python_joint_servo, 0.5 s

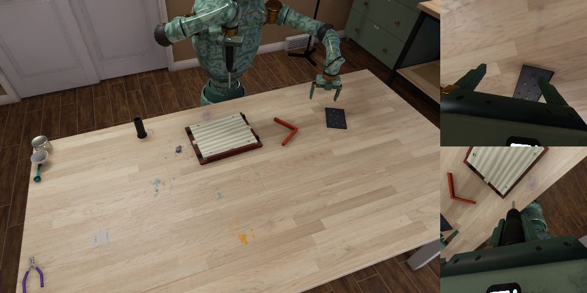R joints 124 33 -78 101 -121 139 51, 468 -134 325, 0 0 -100, -50 -86 0, 33. L joints 87 49 -73 82 116 -114 40, 588 335 73, 0 0 -100, 47 88 0, 110. Torso joints 212. Base. Camera 1552 -535 1030, -64 20 -74, 32 95 -1
right.servo_j([2.172, 0.567, -1.364, 1.755, -2.107, 2.421, 0.886])
right.gripper.move(0.033)
left.servo_j([1.526, 0.853, -1.270, 1.427, 2.023, -1.987, 0.703])
left.gripper.move(0.110)
torso.move(0.212)
base.move(0.000, 0.000, 0.000)

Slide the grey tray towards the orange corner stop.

right.servo_j([2.174, 0.564, -1.365, 1.751, -2.107, 2.423, 0.884])
right.gripper.move(0.000)
left.servo_j([1.525, 0.853, -1.270, 1.426, 2.022, -1.986, 0.701])
base.move(0.027, 0.012, 0.000)
